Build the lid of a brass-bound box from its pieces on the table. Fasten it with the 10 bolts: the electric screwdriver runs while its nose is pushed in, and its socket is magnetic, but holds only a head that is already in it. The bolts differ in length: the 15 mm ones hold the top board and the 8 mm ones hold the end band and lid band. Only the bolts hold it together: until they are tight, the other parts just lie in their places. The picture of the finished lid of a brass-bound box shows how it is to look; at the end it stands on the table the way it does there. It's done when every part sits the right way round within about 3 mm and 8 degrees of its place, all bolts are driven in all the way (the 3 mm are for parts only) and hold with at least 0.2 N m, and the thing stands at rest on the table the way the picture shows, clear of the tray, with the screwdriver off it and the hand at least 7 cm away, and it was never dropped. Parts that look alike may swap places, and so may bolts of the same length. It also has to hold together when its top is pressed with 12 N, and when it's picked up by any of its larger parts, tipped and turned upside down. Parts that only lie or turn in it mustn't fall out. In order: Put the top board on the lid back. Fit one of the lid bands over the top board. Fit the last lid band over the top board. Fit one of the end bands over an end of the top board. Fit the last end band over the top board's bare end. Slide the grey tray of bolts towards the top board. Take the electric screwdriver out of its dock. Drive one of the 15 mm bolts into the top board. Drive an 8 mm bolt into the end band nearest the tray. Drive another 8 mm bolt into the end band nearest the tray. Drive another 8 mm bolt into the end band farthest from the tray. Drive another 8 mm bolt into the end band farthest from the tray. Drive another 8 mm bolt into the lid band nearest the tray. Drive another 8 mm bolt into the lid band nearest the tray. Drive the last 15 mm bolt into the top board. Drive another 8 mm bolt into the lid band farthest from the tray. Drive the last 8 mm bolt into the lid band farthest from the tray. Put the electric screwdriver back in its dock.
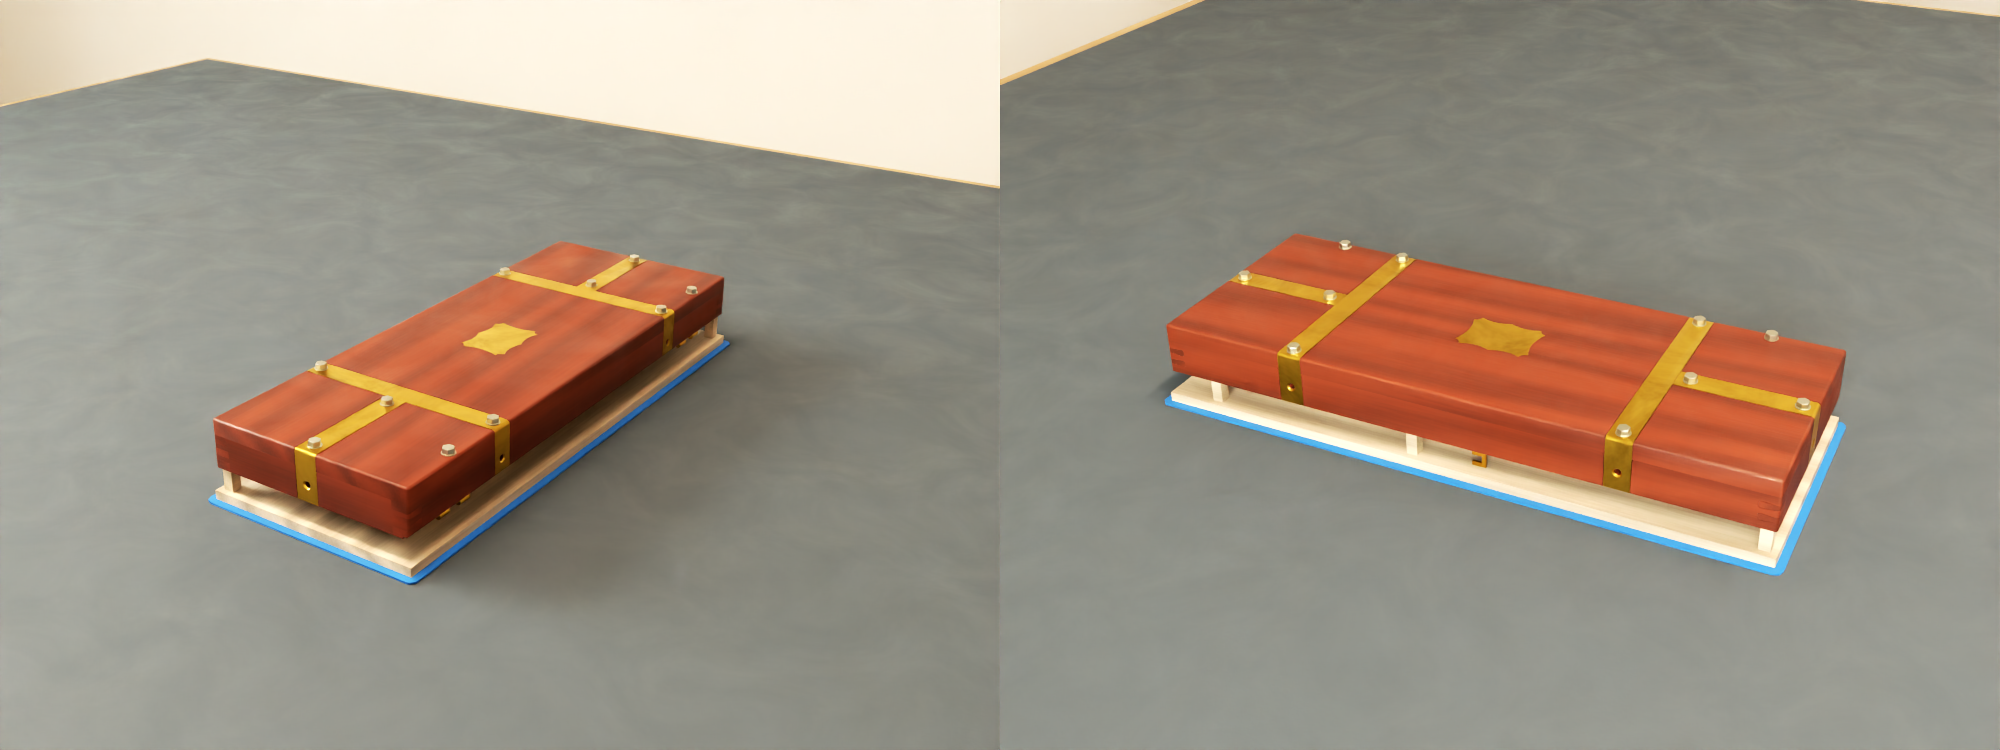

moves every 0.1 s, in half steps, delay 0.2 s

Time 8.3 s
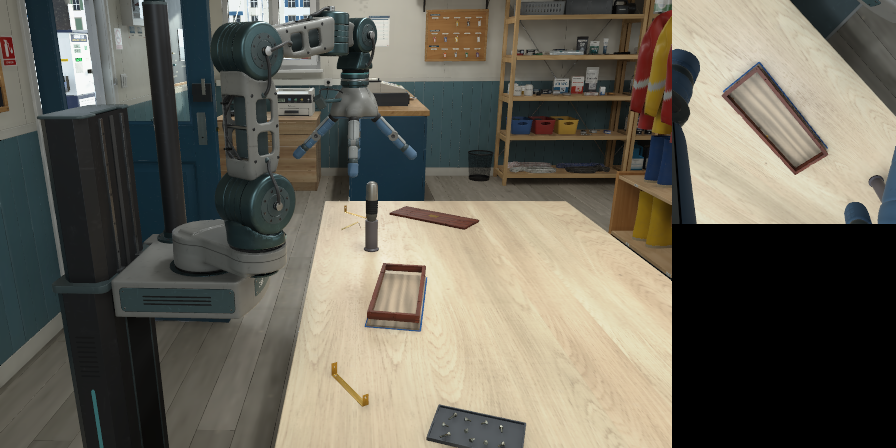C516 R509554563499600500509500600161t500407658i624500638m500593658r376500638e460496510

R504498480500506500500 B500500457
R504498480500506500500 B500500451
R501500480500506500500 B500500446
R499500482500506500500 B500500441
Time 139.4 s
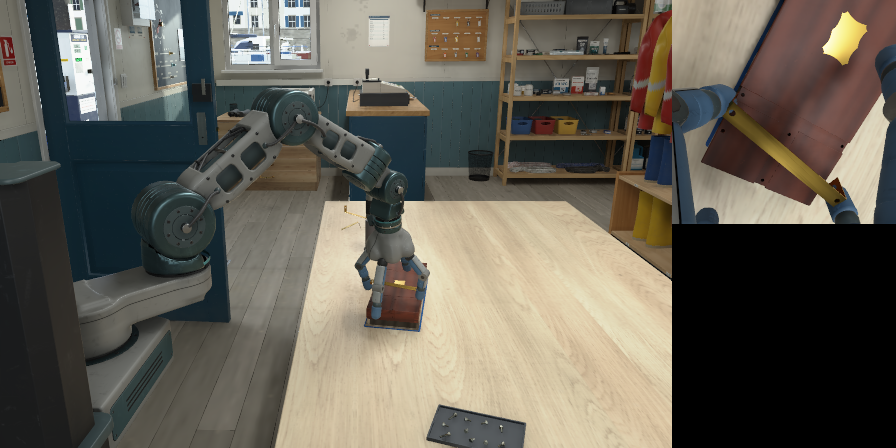C516 R534628562508598519593499464106t500440657i598500655m500564658r402500655e480528513

R511500506501490499500
hold
hold
hold
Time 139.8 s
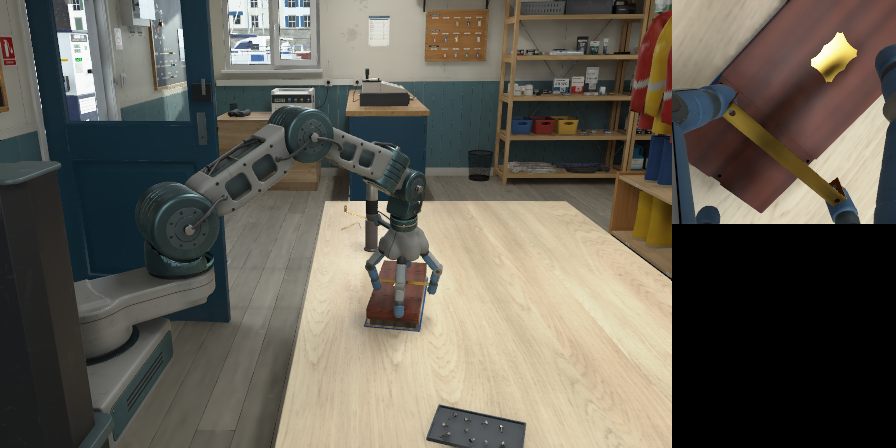C516 R538627564504598521598500480106t500440657i598500655m500564658r403500656e483532513

hold
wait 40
R497500500t500510499m500482499
R489500494500514500500t500509499m500485499
R475498485500532500500t500508500m500486500
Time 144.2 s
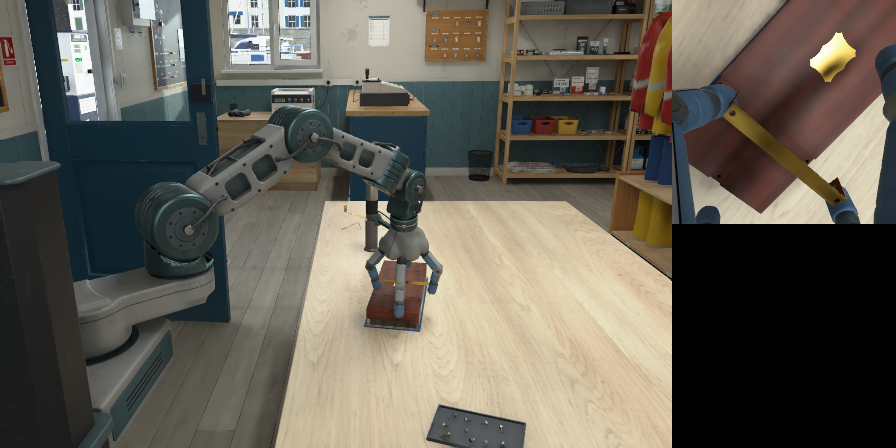C516 R538628564505598521598500479106t500440657i598500655m500564658r403500656e483531513

R461498479500550500500t500507500m500488500
R453498476500560500500t500506500m500489500
R450498473500562500500i501500500r498500499
R450498470499562499500t500506500i503500499m500490500r497500498
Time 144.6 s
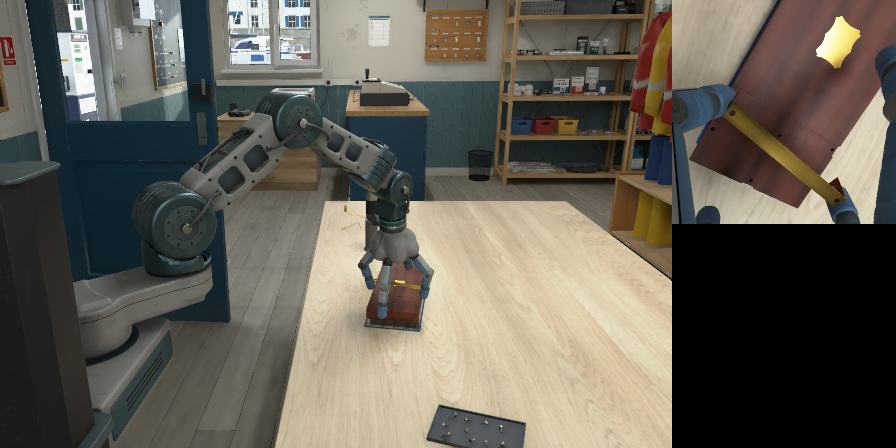C516 R531628560511598519586500449106t500439657i598500655m500565658r403500656e475523513

R456498473497556500500t500505500i504500498r496500498
R463498480499546501500i504500498r496500498
R479498489499528501500i504500498m500491500r496500498
Rr496500498
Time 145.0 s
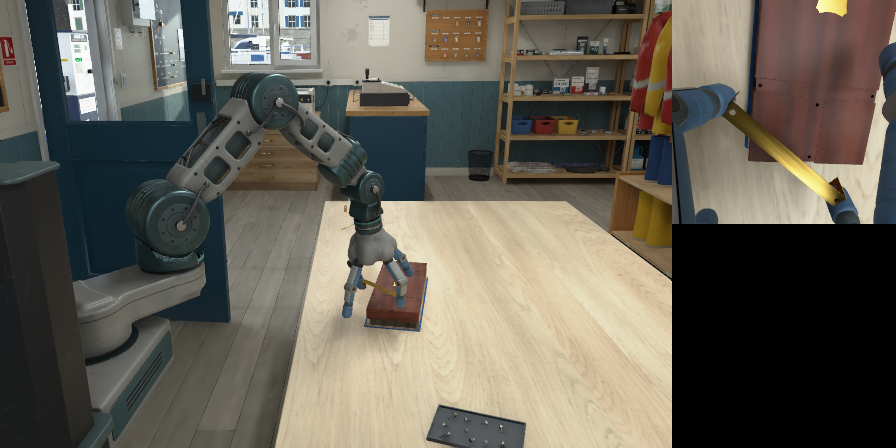C516 R522627554518598513558500419107t500439657i602500654m500565658r399500654e466516514

R497500500i503500498
R499500501r498500499
Rr498500499
hold
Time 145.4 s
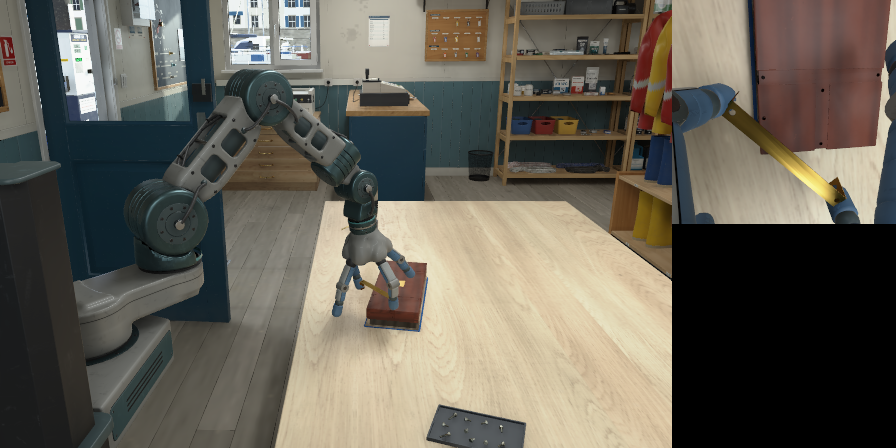C516 R521627554518598511554500416107t500439657i605500652m500565658r395500652e465515515

Ri501500500
hold
Ri501500500
hold
Ri501500499r499500499
Ri501500499
hold
Ri499500500
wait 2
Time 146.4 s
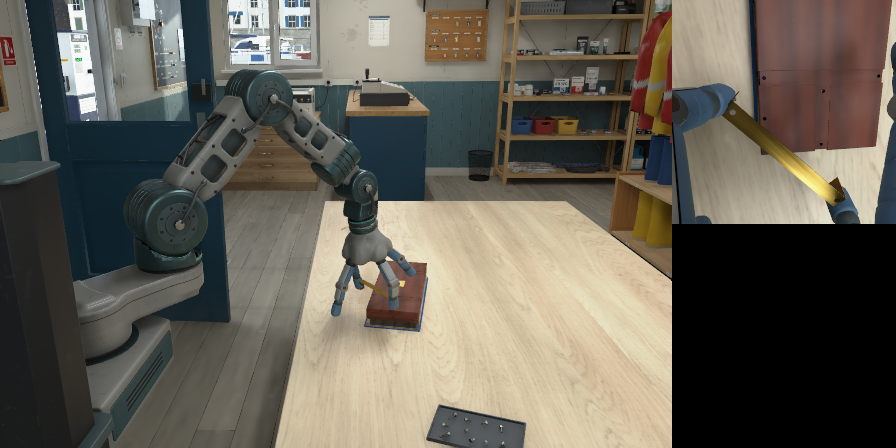C516 R521627554518598511555500416107t500439657i607500651m500565658r393500651e465515515

hold
hold
Ri501500500
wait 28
R500510503
R501522504
R500532506
R498534504
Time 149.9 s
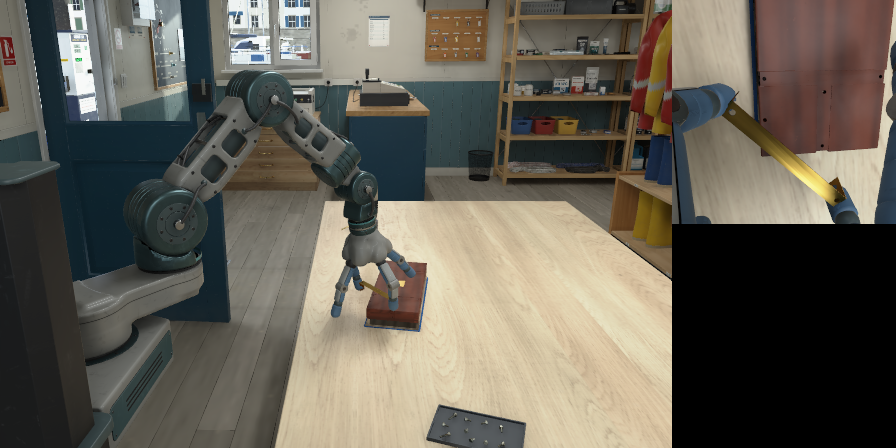C516 R521629554518598511555500416107t500439657i607500651m500565658r393500651e466517516

R498528504
R499520501501500499500
R497516500
R496512498
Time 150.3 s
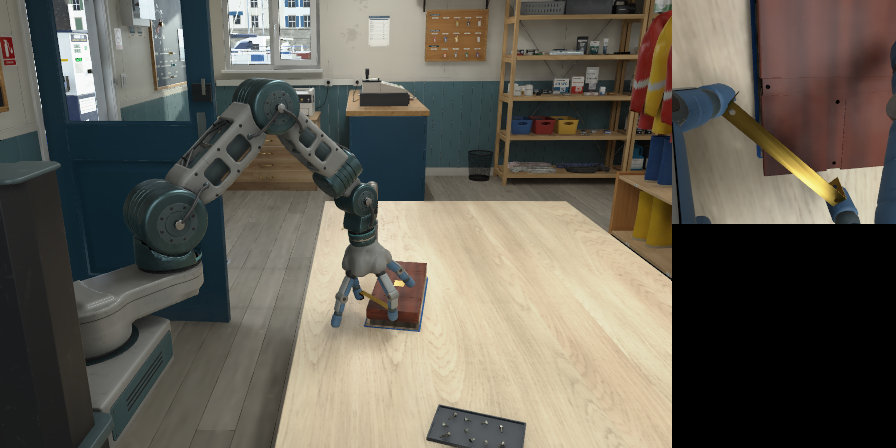C516 R520635555518598511555500416107t500439657i607500651m500565658r393500651e468520518

R494508497
R493504496
R492502494
R492500494
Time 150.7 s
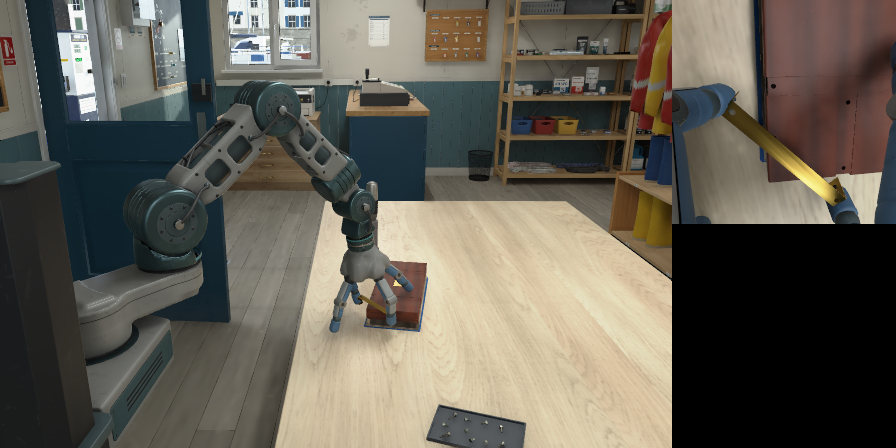C516 R519637554518598512555500416107t500439657i607500651m500565658r393500651e468520518

R492500494
R492500494
R494500497
hold
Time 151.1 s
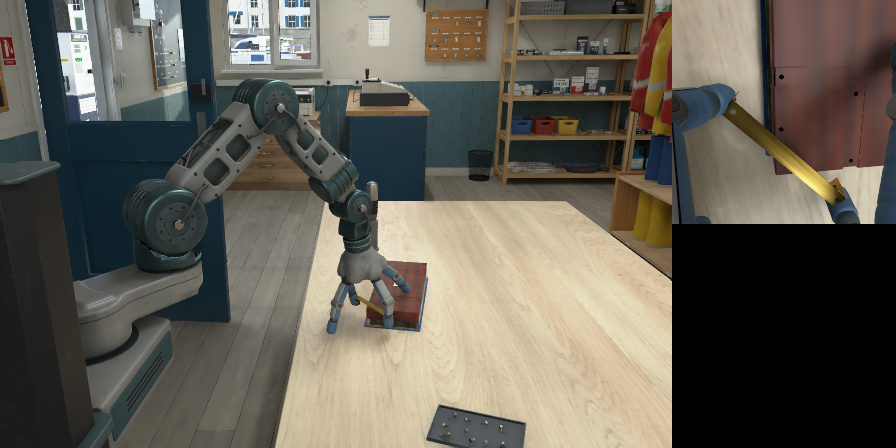C516 R518637553518598512555500416107t500439657i607500651m500565658r393500651e467519517

hold
hold
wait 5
R500492500t500509499i499500500m500486499r501500501
R500480500t500512499i497500502m500481499r504500502
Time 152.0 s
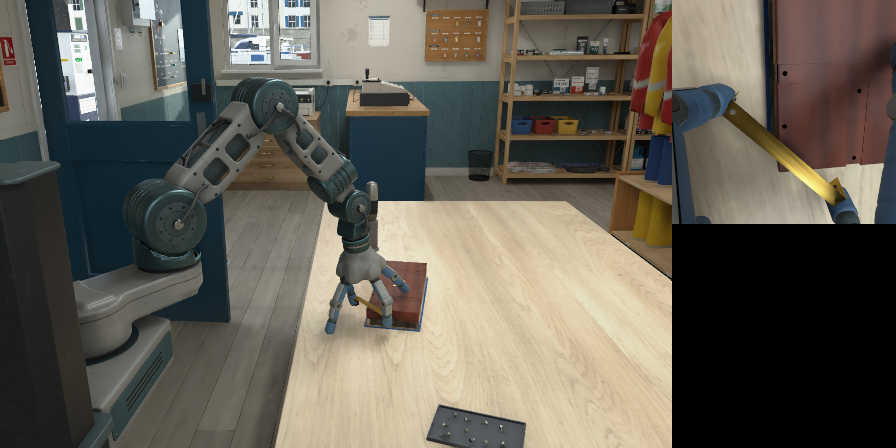C516 R517637553518598512555500416107t500439657i607500651m500565658r393500651e467519517

R504464502500498500500t500513499i495500503m500480499r506500503
R511454503500494500500t500512499i494500503r506500503
R524460511500480500500i496500502r505500503
R536478521500464500500i496500502r504500502
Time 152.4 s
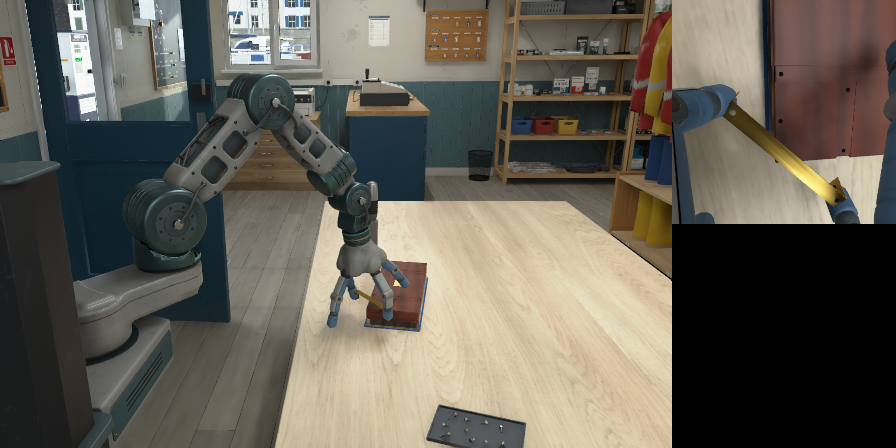C516 R518631554518598512556500417106t500440657i603500653m500564658r398500653e465516516

R546494526499450501500i497500501
R549500526499446501500i497500501
R547500524500444500500
R547500524503444500500
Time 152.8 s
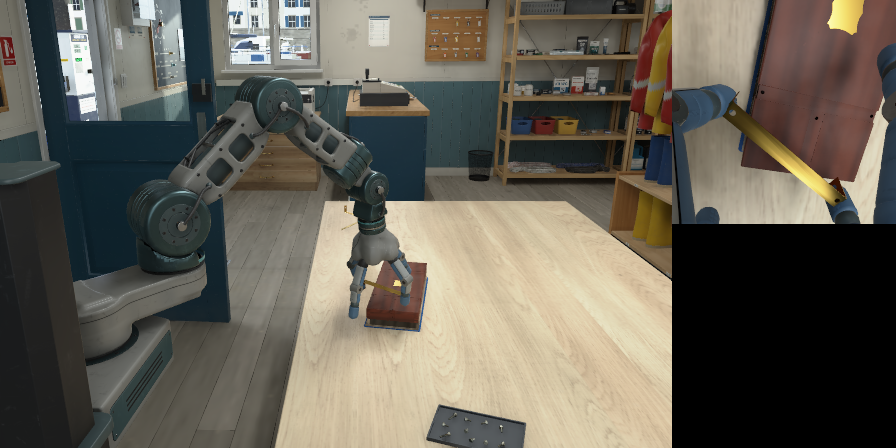C516 R527628559513598516580500440106t500440657i598500655m500564658r402500655e472520514

R544500524503450500500
R539502521500456500500
R526500514501470499500
R511500506
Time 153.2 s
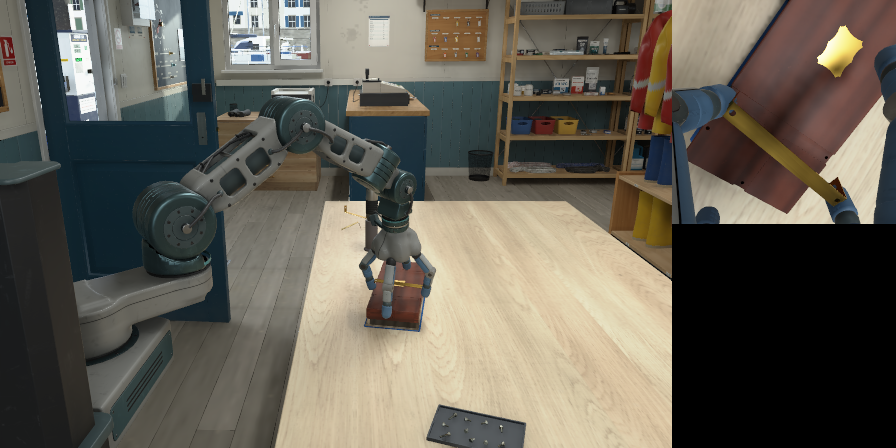C516 R536628564506598520597500474106t500440657i597500656m500564658r402500655e481530514

hold
R499500501500500500500
R500500500
hold
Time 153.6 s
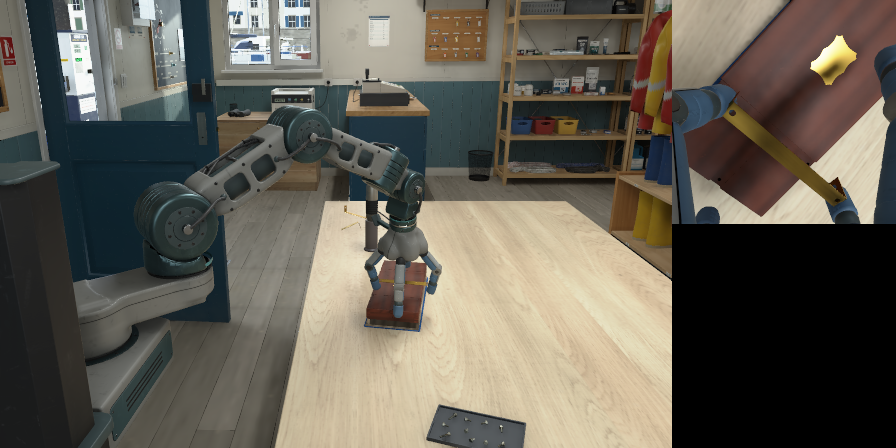C516 R537628565505598521598500480106t500440657i597500656m500564658r402500655e482532513

hold
hold
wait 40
R490500495500512500500t500509499m500483499r501500500
R476498489500530500500t500508499m500485499
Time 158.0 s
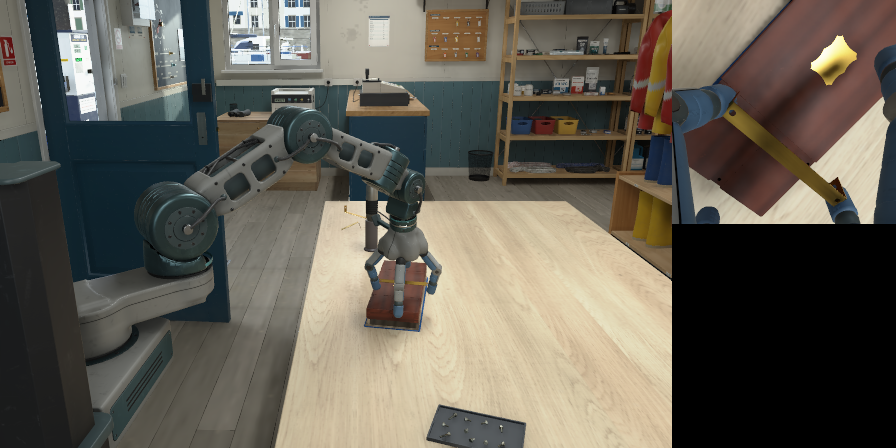C516 R537628565505598521598500480106t500440657i597500656m500564658r402500655e482532513

R462496483500546500500t500507500m500487500
R456496476500556500500t500507500m500488500r499500500
R453498473500562500500t500506500i502500500m500489500r498500500
R450496473500564500500i503500499m500490500r497500499e456456503
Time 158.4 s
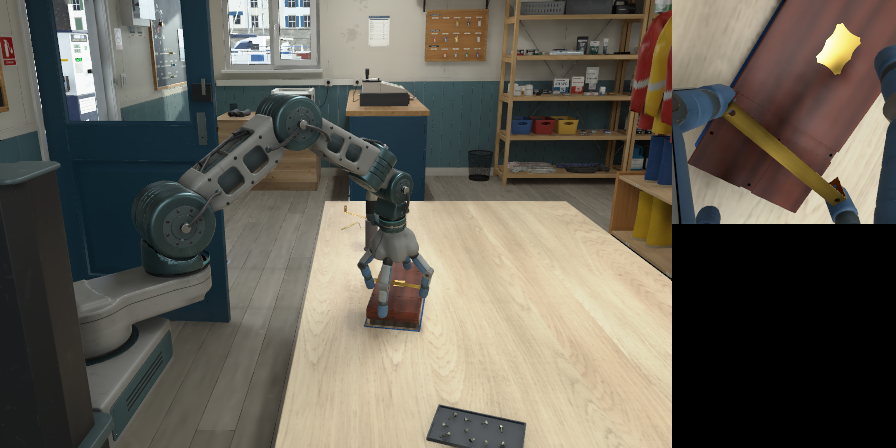C516 R531628561511598519587500451106t500439657i597500656m500564658r403500656e475523514

R456496476499556501500t500506500i504500498r496500498
R465498478497548500500i504500498m500491500r496500498
R476502486497532500500t500505500i504500498r496500498
Ri503500498r497500498
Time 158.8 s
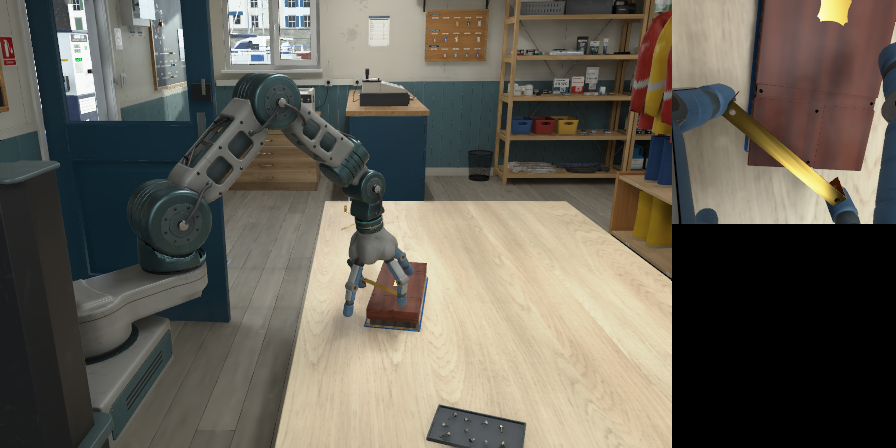C516 R522627555517598513559500419107t500439657i601500654m500565658r399500654e467516514

R499500499i502500498r497500498
Ri502500499
Ri502500499r498500499
hold
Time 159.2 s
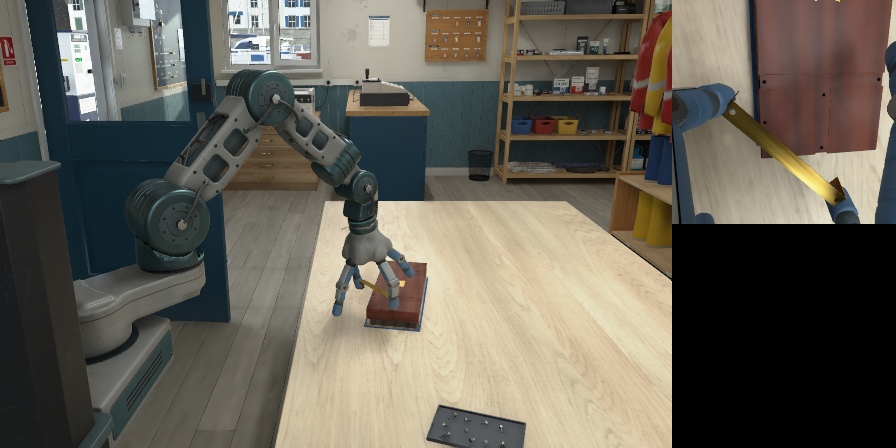C516 R521627554518598511555500416107t500439657i605500652m500565658r395500652e466515515

hold
Rr499500500
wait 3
Ri501500499
hold
Rr500500499
hold
hold
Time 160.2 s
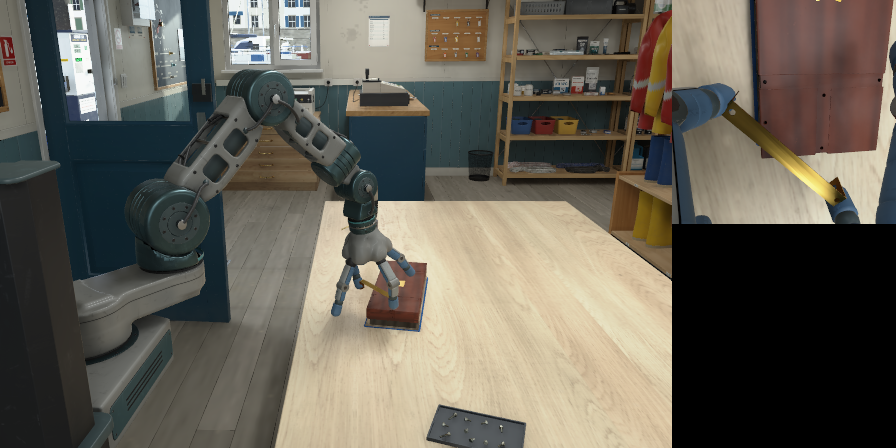C516 R521627555518598511555500416107t500439657i607500651m500565658r393500651e466515515

hold
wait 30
R500504500
R501518501
R501530501
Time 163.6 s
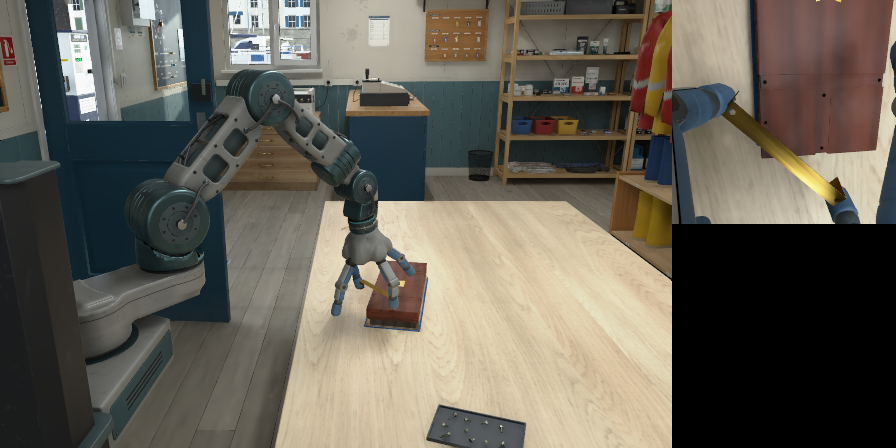C516 R521628555518598511555500416107t500439657i607500651m500565658r393500650e466516515

R501534501
R503530503
R501524501
R497518500
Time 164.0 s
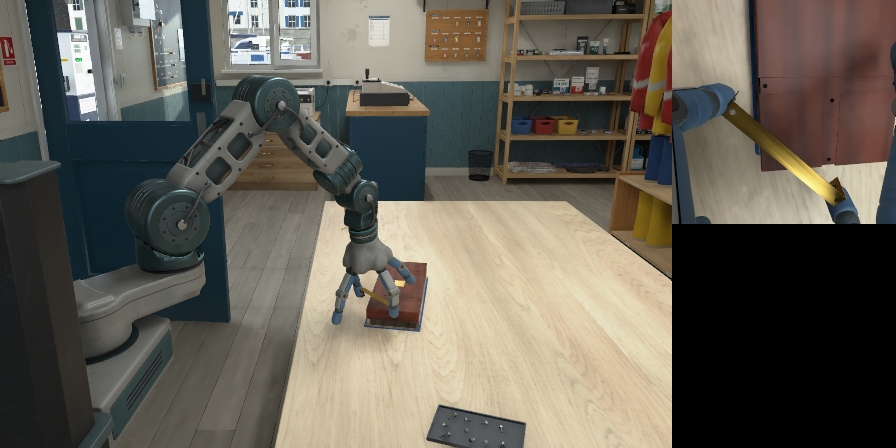C516 R521634555518598511555500416107t500439657i607500651m500565658r393500650e468519517

R496512498
R493510496
R492508494
R492504494
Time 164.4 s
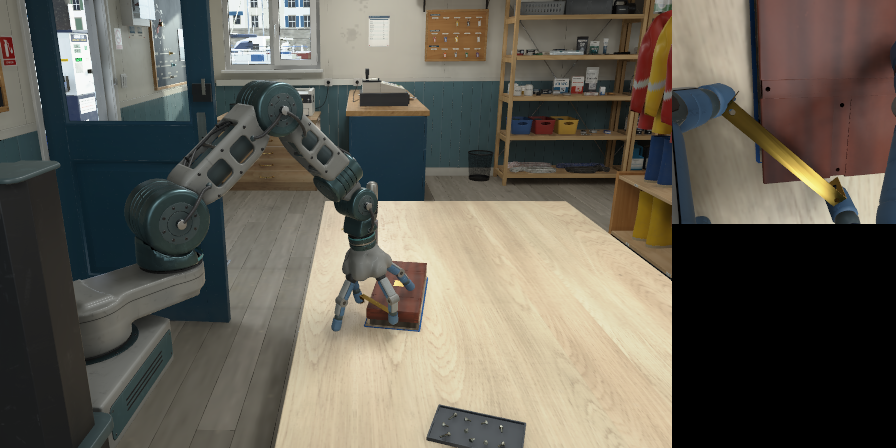C516 R520637555518598511555500416107t500439657i607500651m500565658r393500650e469521518

R492502494
R492502494
R492502494
R490502495
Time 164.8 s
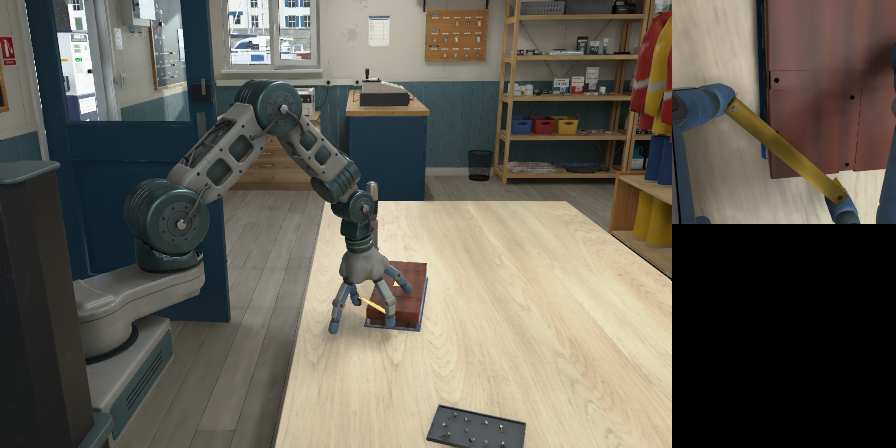C516 R519638554518598511555500416107t500439657i607500651m500565658r393500650e468520518

hold
hold
hold
hold
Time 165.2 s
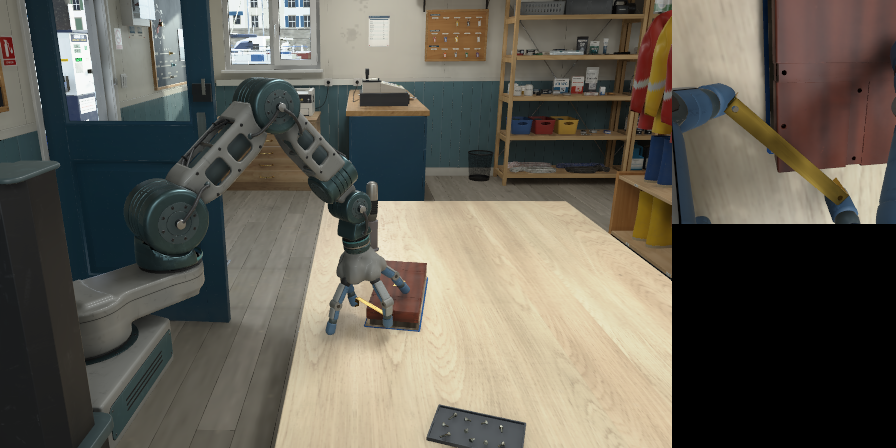C516 R518638553518598511555500416107t500439657i607500651m500565658r393500650e468519517

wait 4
Rt500506500
R500492500t500510499i499500501m500485499r501500501
R500478500t500513499i496500502m500481499r503500502
R506462503i495500503r504500503
R511452506500496500500i494500503m500480499r505500503
R525460512500480500500i495500503r506500503
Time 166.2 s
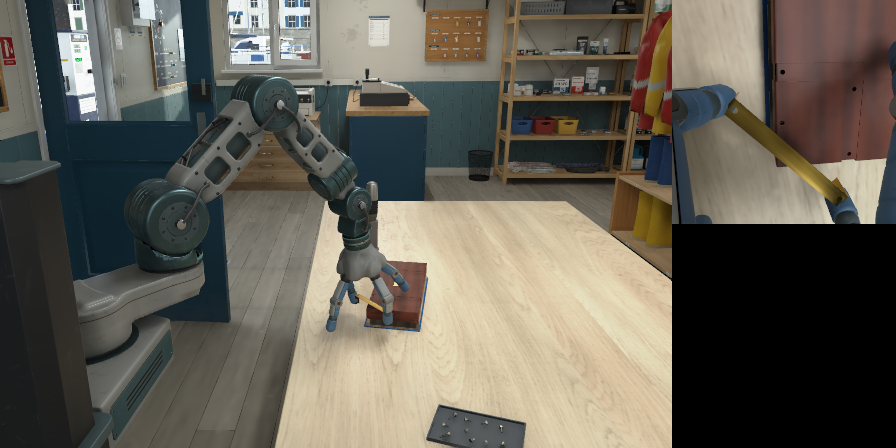C516 R518633553518598511555500416106t500440657i604500652m500564658r396500652e466517516

R537478520501462501500t500511499i496500502
R547496524501450501500r504500502
R550500527500444500500i498500501
R550500527501444499500
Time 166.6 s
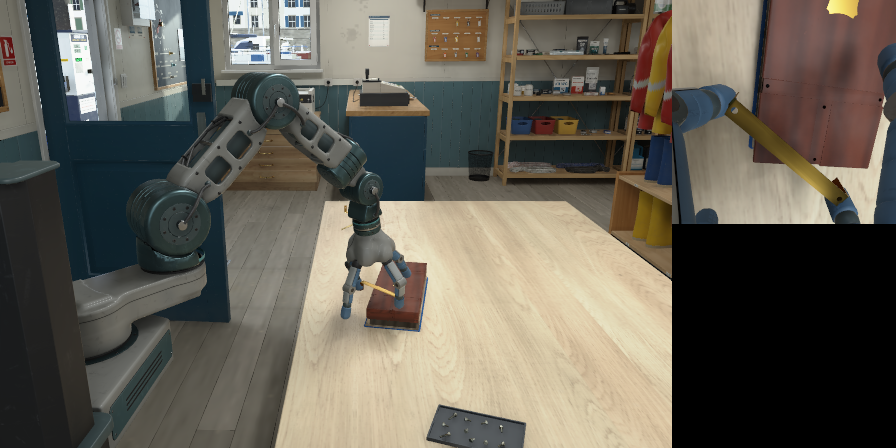C516 R525628557514598516573500432106t500440657i599500655m500564658r401500655e470519514

R549500526501444499500
R546500523500448500500
R539500521501456501500
R524500514503472500500
